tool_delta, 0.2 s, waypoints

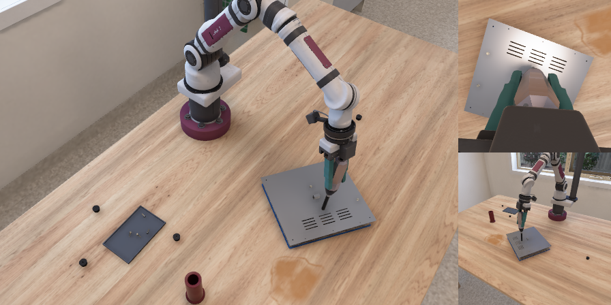R 272 808 573, 12 97 -21, -85 -1 -52, 33. Camera 986, 1 77 63, 100 -1 0

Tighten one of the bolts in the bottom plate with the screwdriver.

R500500500500500500467
